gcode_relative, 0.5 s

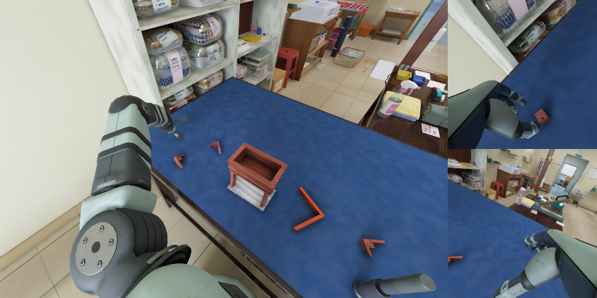R 522 -504 1084, 0 50 -87, 100 0 0, 81, tips 13 -10 103, 18 89 104, 3 89 105, -11 90 102. L 481 681 807, 25 -7 -97, -27 -96 0, 21, tips 12 -16 105, 13 -63 105, 5 -36 63, -8 -34 55. Base. Head 39 48. Camera 115 50 1442, 52 42 -74, 63 -77 0

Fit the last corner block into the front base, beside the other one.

T2 G91 G1 X6.6 Y-1.4 Z-23.4 A0.2 B-0.2 C-0.6 S20.3
